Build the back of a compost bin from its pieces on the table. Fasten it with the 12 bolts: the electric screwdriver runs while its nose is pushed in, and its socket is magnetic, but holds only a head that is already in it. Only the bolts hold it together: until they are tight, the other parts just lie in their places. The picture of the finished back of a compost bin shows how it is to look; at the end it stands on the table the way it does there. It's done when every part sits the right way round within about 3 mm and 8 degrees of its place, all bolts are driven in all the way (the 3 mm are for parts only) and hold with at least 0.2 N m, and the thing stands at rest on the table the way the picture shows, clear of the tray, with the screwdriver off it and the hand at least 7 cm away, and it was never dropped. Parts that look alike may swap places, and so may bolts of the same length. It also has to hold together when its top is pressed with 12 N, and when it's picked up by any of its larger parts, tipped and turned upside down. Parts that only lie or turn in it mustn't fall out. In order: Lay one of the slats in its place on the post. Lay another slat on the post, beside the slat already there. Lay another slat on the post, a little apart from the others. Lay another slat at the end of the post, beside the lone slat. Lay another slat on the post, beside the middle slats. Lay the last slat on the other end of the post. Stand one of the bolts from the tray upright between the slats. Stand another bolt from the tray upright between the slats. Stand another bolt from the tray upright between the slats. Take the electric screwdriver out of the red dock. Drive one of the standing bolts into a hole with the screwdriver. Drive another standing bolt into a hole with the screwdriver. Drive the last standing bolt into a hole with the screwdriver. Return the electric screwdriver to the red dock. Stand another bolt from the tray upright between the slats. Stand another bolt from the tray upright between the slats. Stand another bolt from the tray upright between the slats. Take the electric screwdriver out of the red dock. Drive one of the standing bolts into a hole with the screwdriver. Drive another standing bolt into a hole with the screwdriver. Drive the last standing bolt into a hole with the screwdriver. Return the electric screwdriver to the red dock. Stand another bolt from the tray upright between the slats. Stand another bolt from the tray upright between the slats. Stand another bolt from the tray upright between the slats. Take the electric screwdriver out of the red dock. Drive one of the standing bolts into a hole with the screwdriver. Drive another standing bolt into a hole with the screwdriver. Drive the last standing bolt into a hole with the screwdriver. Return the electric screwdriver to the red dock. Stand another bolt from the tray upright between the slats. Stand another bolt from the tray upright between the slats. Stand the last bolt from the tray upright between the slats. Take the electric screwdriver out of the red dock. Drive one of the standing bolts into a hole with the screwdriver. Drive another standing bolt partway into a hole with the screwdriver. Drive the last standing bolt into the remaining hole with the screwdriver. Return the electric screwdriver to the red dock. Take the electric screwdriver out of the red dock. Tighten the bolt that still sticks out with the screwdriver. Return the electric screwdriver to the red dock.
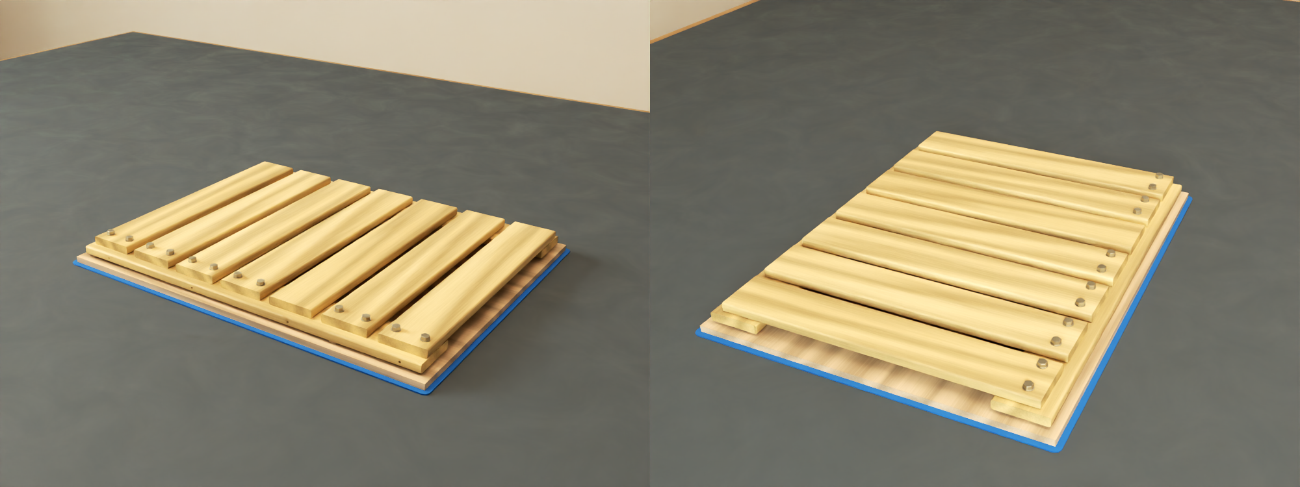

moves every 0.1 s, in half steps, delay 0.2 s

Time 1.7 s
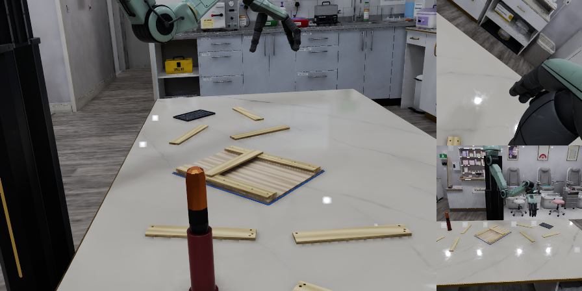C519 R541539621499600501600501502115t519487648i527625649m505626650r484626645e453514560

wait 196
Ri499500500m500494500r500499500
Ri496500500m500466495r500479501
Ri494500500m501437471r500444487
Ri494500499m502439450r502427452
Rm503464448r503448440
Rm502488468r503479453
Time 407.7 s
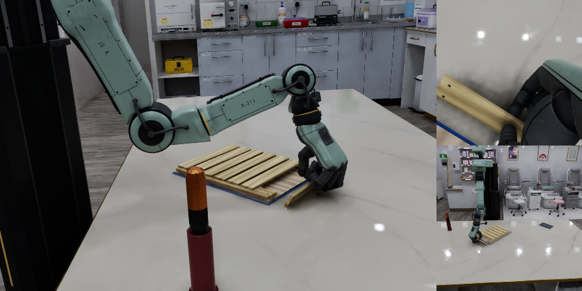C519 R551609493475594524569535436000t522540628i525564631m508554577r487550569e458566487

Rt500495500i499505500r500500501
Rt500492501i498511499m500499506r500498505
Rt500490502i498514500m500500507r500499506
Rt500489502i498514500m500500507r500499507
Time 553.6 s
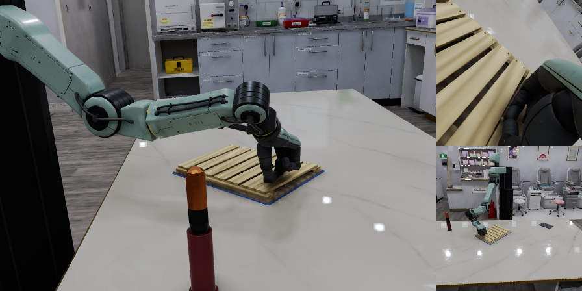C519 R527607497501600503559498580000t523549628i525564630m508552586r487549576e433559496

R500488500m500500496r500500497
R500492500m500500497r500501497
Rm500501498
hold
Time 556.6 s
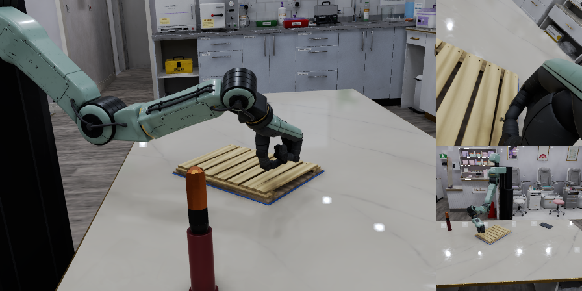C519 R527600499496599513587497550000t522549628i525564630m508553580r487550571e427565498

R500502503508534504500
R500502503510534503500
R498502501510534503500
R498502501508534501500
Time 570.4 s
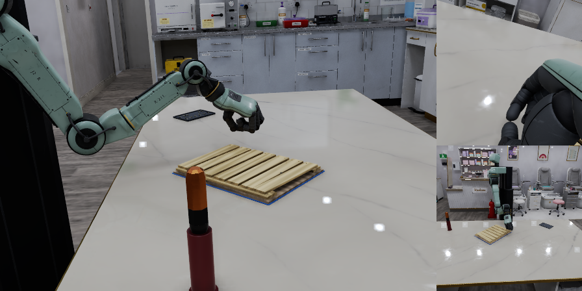C519 R513598583508594533599497484000t522545629i524568631m508552589r487549579e404582537

R471498595497478500500
R467498595497478500500
R460500593496476501500
R461498590496476501500
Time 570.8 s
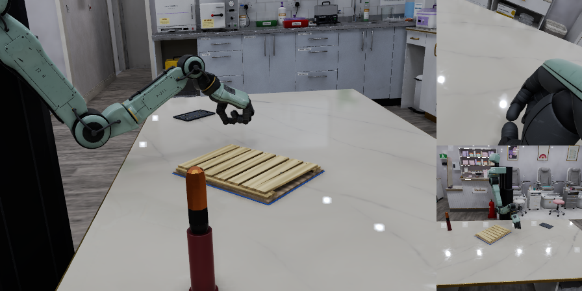C519 R506598604502595530600497502000t522545629i524568631m508552589r487549579e405580544

R461496590497478500500
R459498591497478500500
R459500591496478498500
R458502590496478498500
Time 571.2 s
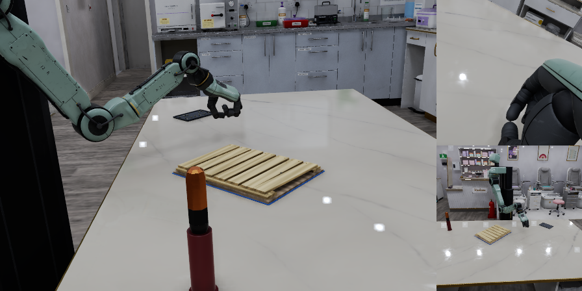C519 R496598625497596527598498519000t522545629i524568631m508552589r487549579e405578552

R455504590496476498500
R457504588497476500500
R457508588497478500500
R457508588496478498500
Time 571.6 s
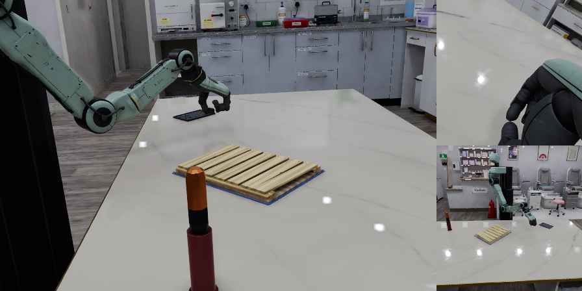C519 R487599645494597522593498537000t522545629i524568631m508552589r487549579e404574561

R453510586496478498500
R450512586498478497500
R449514582498478497500
R449516579498478497500
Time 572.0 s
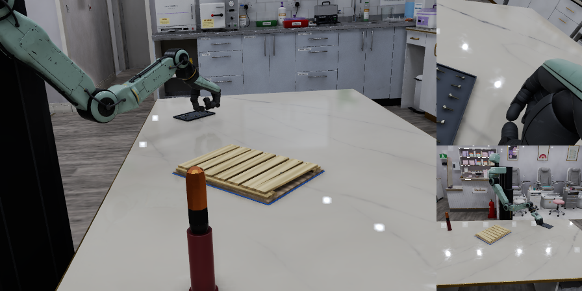C519 R476602664492598517585498552000t522545629i524568631m508552589r487549579e403569571

R454518575498480497500
R460516566499482498500
R471516545499488498500
R486516521499494498500
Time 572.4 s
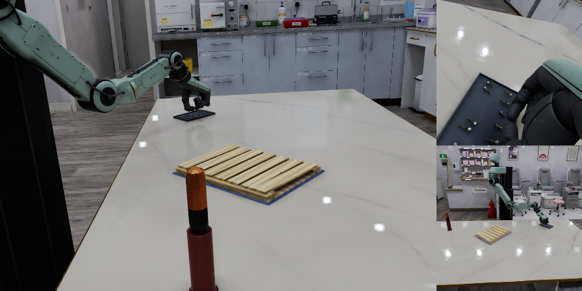C519 R466606680491599513576498565000t522545629i524568631m508552589r487549579e402563580

R495512506
R500506503503498500500
R500502500
hold
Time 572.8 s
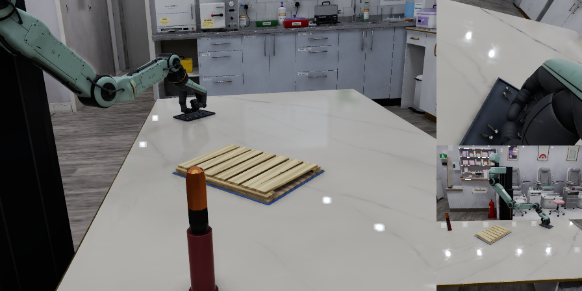C519 R464608684491599512574498568000t522545629i524568631m508552589r487549579e402562582

hold
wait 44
R502500493
R505498481
R509498468
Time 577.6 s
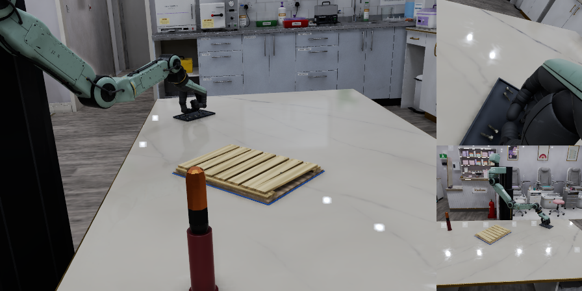C519 R464608683491599513573498568000t522545629i524568631m508552589r487549579e402563581

R510500457
R510502460
R507502470
R504500482
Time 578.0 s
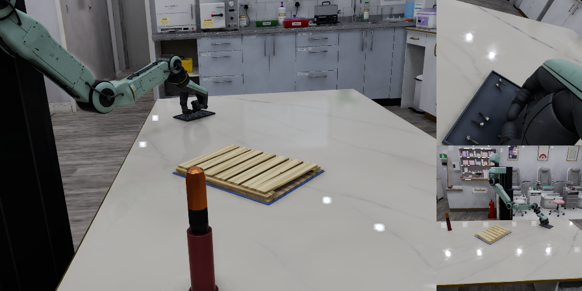C519 R466608676492599513574497568000t522545629i524568631m508552589r487549579e401567575

R503500490
hold
R500500500
hold
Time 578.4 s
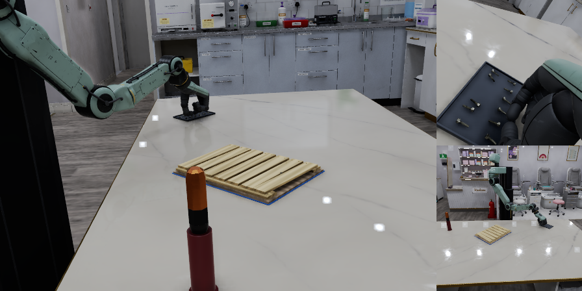C519 R467608672491599513573498568000t522545629i524568631m508552589r487549579e401569574

hold
hold
R500500500500498500500
hold
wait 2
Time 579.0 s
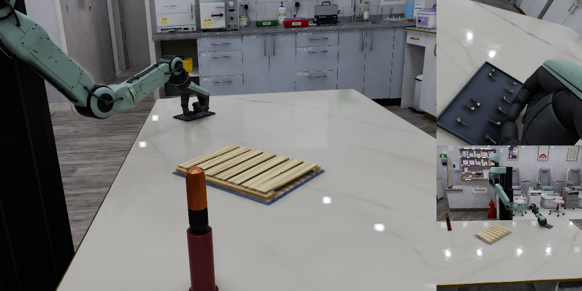C519 R467608672491599513573498568000t522545629i524568631m508552589r487549579e401568574

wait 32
R495504506
R488508514500496500500
R488510514
R492512509500498500500
R494508505500498500500
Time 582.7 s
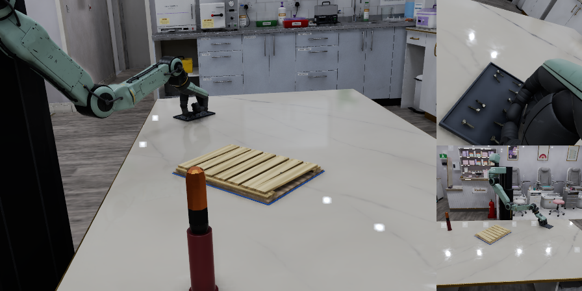C519 R465610675491599512572498570000t522545629i524568631m508552589r487549579e401568575

R497502502
R498500501
hold
hold
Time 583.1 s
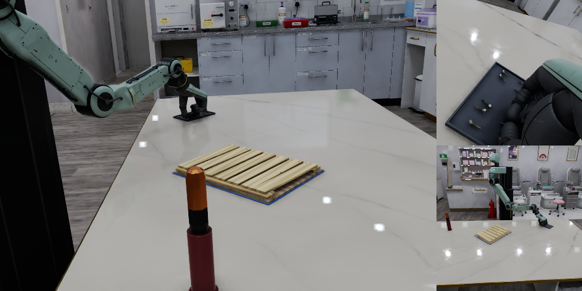C519 R464611675491599512571498570000t522545629i524568631m508552589r487549579e401568575

R497500500
hold
R500500500
hold
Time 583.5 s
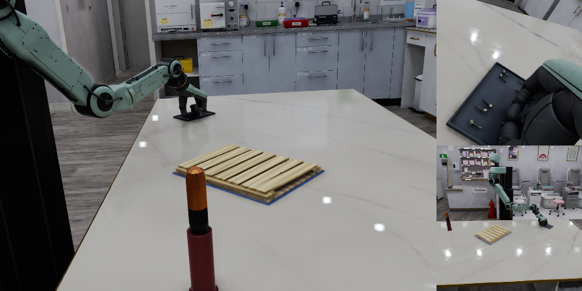C519 R464611675491599512571498570000t522545629i524568631m508552589r487549579e400568575

hold
hold
hold
hold
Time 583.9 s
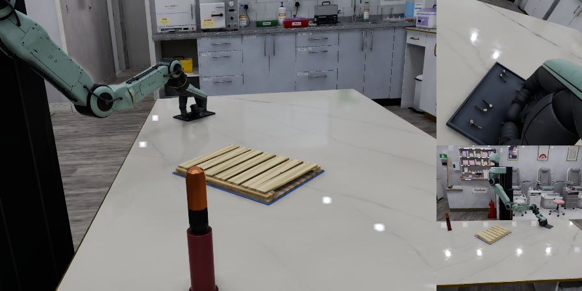C519 R464611675491599512571498570000t522545629i524568631m508552589r487549579e401568575

R500504500
R500506500
R500506500
hold
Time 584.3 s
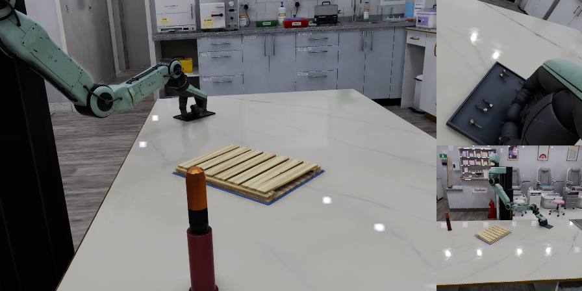C519 R464612675491599512571498570000t522545629i524568631m508552589r487549579e401568575

R499502498t501500500
hold
hold
hold
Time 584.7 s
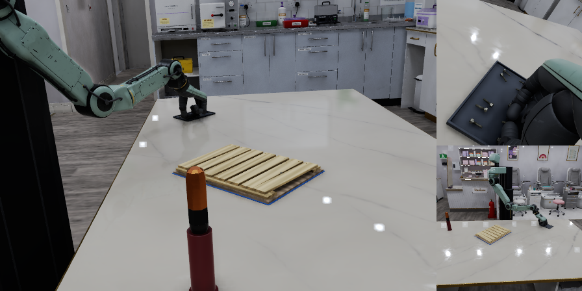C519 R464612675491599512571498570000t522545628i524568631m508552589r487549579e401568575

Rt500499501
hold
hold
hold
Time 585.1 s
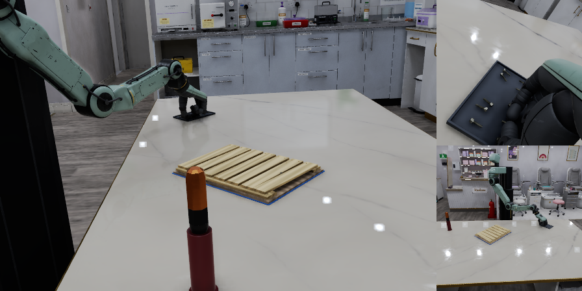C519 R464612675491599512571498570000t522545628i524568631m508552589r487549579e401568575

R498504501e500508500
Rt500498501
hold
hold
hold
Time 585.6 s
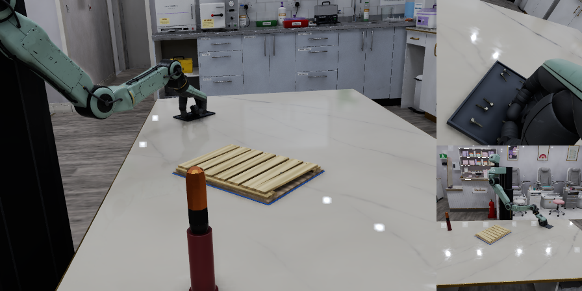C519 R464612675491599512571498570000t522545628i524568631m508552589r487549579e401569575

hold
Rt500498502
hold
Rt500501501i500498500
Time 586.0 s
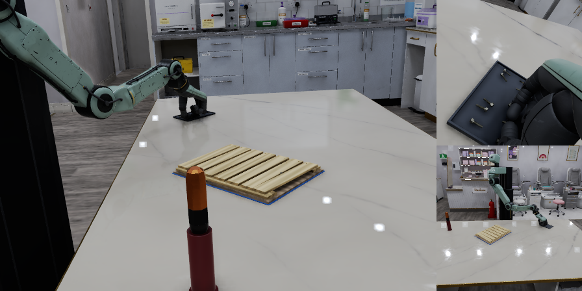C519 R464612675491599512571498570000t522545628i524568631m508552589r487549579e401569575

Rt500504500i500495500
R500504500
Rt500504500i500496500
Rt500499500i500499500
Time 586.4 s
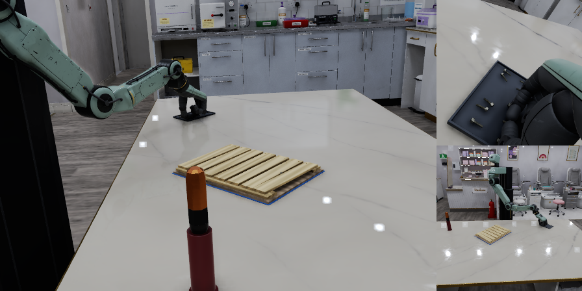C519 R464612675491599512571498570000t522548628i525565631m508552589r487549579e401569575

Rt501501499i501497499m500500497r500500498
R500502500m500500496r500500496
R500498500t500502499
R500494500i500498499m500500496r500500497
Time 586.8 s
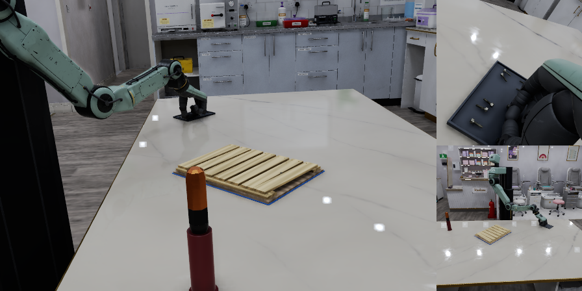C519 R464612675491599512571498570000t523548628i525563630m508552587r487549577e401569575

R500488500t500503499m500500496r500500497
R499486498m500500496r500501497
R500488500
R500494500m500501498r500501498
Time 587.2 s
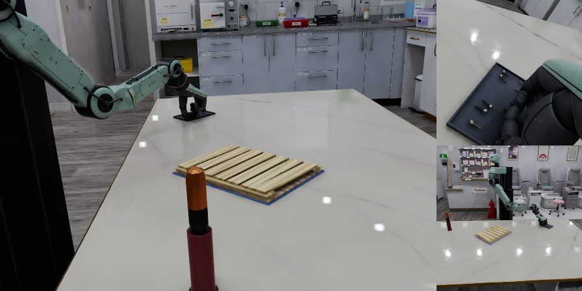C519 R464610675491599513571498570000t522548628i525563631m508552582r487549573e401569575

hold
hold
hold
hold
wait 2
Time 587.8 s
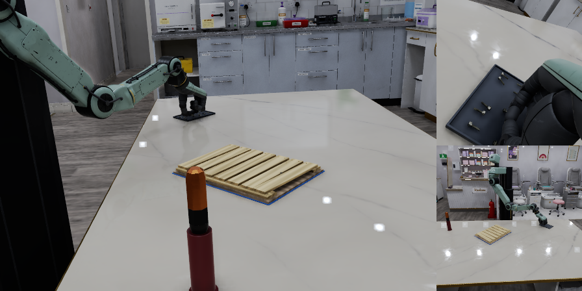C519 R464609675491599512571498570000t522548628i525563630m508553580r487550571e401569575

R500498500
R500488500
R500476497
R505472481499506498500
R511476459497512500500
R520480437497516500500
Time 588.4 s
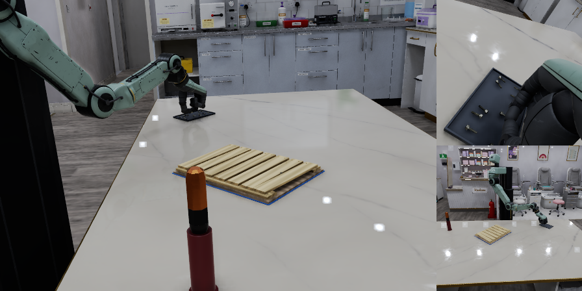C519 R464605674492599512572497569000t522548628i525563630m508553580r487550571e401569575

R528480418496522498500
R530484407496524498500
R528486408496524498500
R530488407494524499500
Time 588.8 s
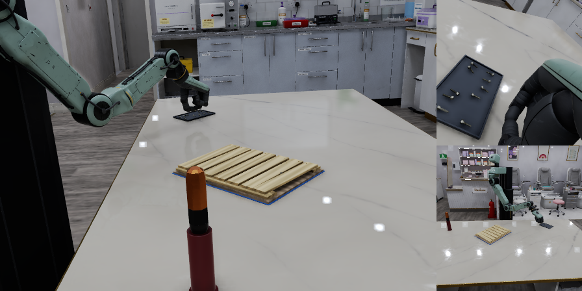C519 R470601657495599512582497557000t522548628i525563630m508553580r487550571e399575567

R531490406494524499500
R533494405493526498500
R533494405493526498500
R531494406494526499500
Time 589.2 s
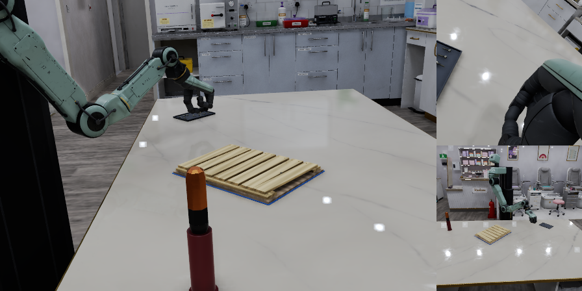C519 R477599636498600510591498541000t522548628i525563630m508553580r487550571e397580558

R530498404494524499500
R532500403494524499500
R531500406494526499500
R530500407493526500500
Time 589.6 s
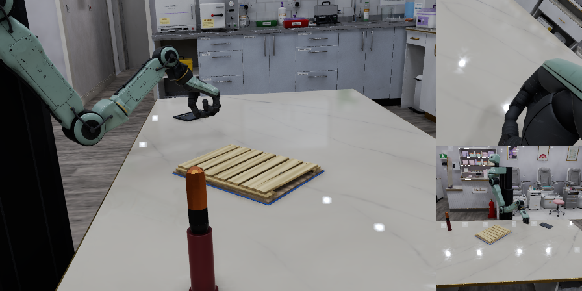C519 R483598615501600507597498523000t522548628i525563630m508553580r487550571e397583551

R530504407493526500500
R531502409494526499500
R531500409494524499500
R531500409493524500500
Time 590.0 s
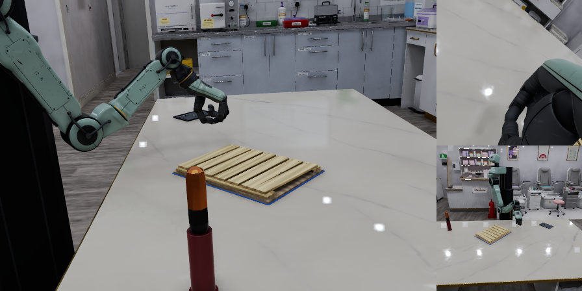C519 R490598594502600503600498503000t522548628i525563630m508553580r487550571e397584545

R533502407493526500500
R531502406494526499500
R533500405494526499500t501503498
R533500405494524502500
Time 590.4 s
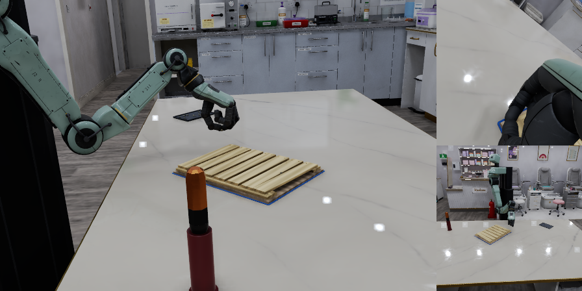C519 R497598574502600499599498484000t522548628i525563630m508553580r487550571e399585540

R531500406494524502500
R531500409494526499500
R533500407494526499500
R531502406494524502500
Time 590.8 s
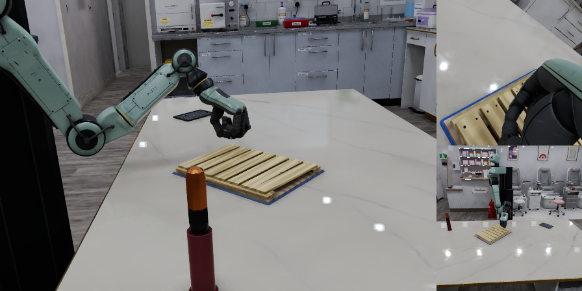C519 R505599552500600496594498465000t522548628i525563630m508553580r487550571e403584536

R531504406494524502500
R533506407496524501500
R531506409496526501500
R531504409494526502500i500499500
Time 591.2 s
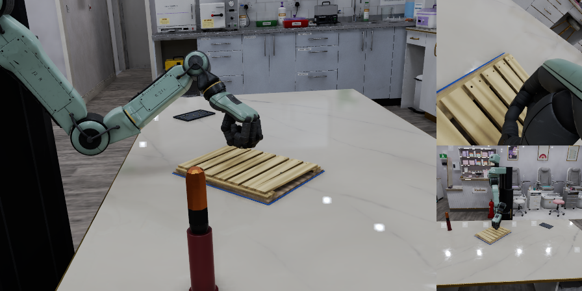C519 R512600531497600493586499448000t522548628i525563630m508553580r487550571e410581531

R534502409496524501500
R533504412496524501500
R530504414496522501500
R525502431496518501500i500498499
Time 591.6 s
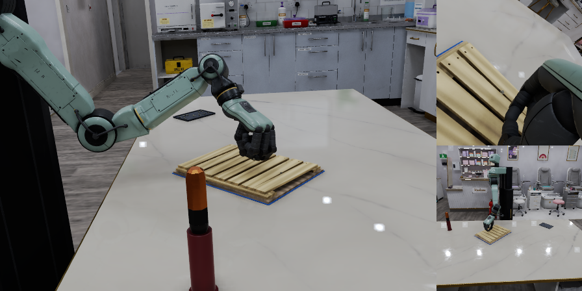C519 R519601511494599491574499433000t523549628i525563631m508553580r487550571e418577526

R518502451496514501500
R509502473
R503500490499502498500
hold
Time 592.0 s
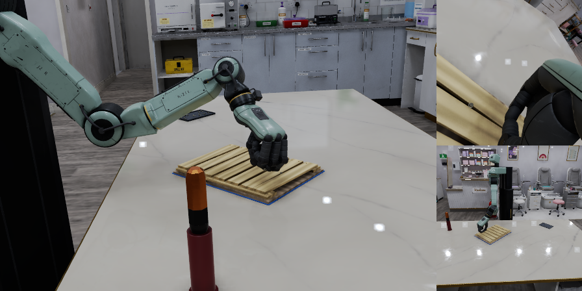C519 R523601499492599490566498425000t523549628i525564631m508553580r487550571e423573522

hold
hold
hold
hold
Rt500502499
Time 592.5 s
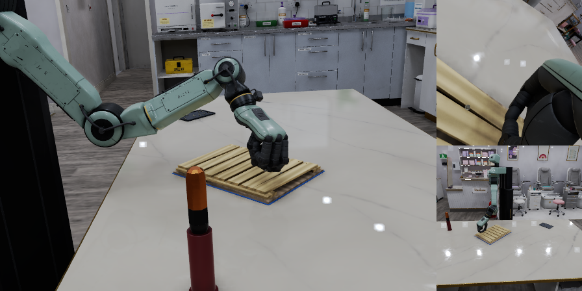C519 R523601499492599490566497425000t523549628i525564631m508553580r487550571e423573522

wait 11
R504504505
R512510513
R519516518
R521518521
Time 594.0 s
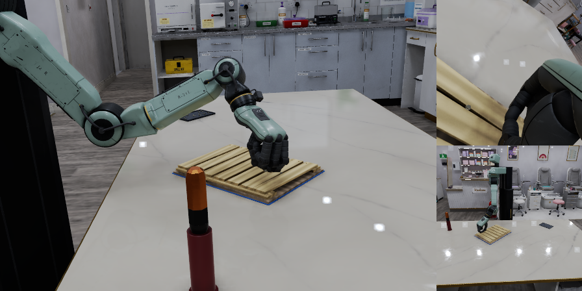C519 R524602499492599490566498425000t522549628i525563631m508553580r487550571e423573523

R518516517
R509510508i501497498
R502506503
hold
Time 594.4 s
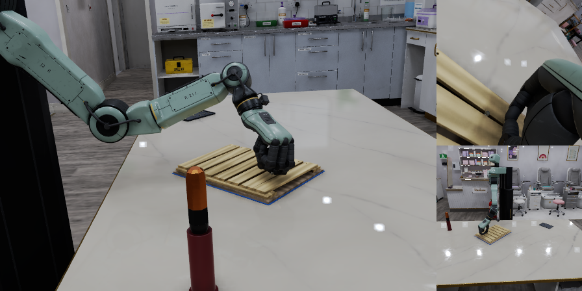C519 R528606503492599490566498425000t522549628i525563631m508553580r487550571e426571524

R500502500
hold
hold
R500500500i500498499
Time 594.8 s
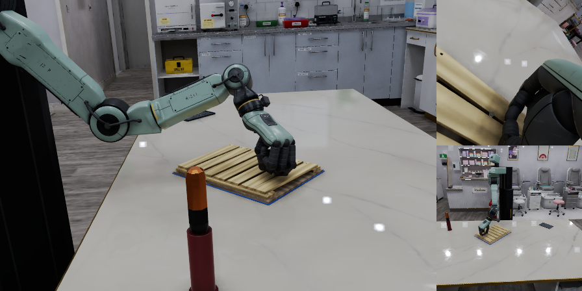C519 R528607503492599490566497425000t522548628i526563630m508553580r487550571e425571524

hold
hold
hold
hold
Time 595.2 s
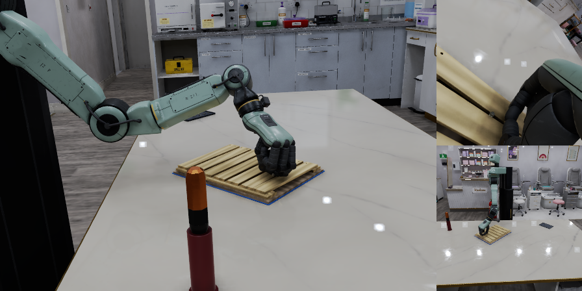C519 R528607503492599490566497425000t522548628i525563631m508553580r487550571e425571524

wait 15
Rt501502500
Rt500501500i500499500
Rt500499500i500501500
hold
Rt500498500i500501500
Rt500497500i499504500m500500502r500500502
